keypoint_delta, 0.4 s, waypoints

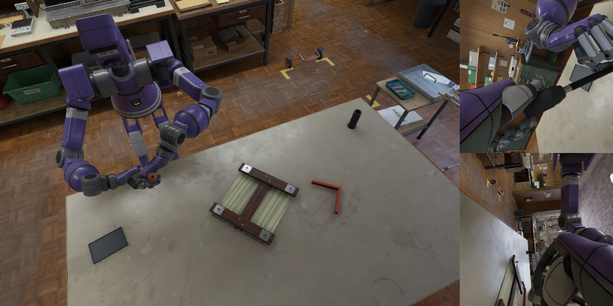R -376 942 584, 78 60 -18, 42 -30 85, 0, tips 18 39 106, 20 52 108, 6 45 64, -10 43 57. L -313 841 479, 13 78 -62, 93 12 35, 0, tips 65 -96 79, 21 -30 71, 5 -26 63, -11 -25 56. Base. Camera 1119, -4 79 61, 100 5 0

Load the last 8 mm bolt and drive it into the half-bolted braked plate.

R509495516480507468485510466t500503498i501497498m500500500r500499500 L490497495531504521533508515t500499501i500500498m500496498r500497496 B500500500
